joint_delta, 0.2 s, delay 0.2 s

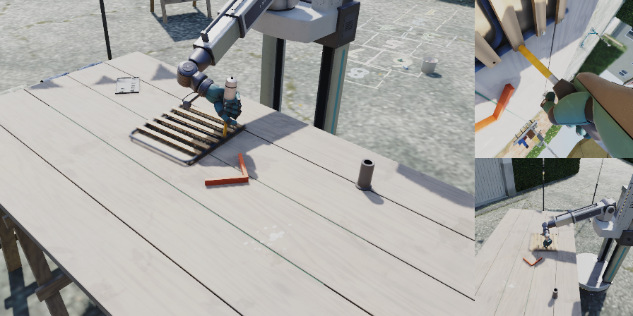R joints -11 70 156 68 -83 153, 630 319 120, 43 87 -23, -88 34 -33, 0, tips 37 66 101, 19 31 74, 6 29 74, -9 26 69, -21 27 70. Torso joints 691. Base. Camera 1573 1208 853, -61 -56 -56, -68 73 1

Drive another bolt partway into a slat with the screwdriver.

R448531489361569575500t497503498i501499492m500500499r500503483l503502477 B500500500
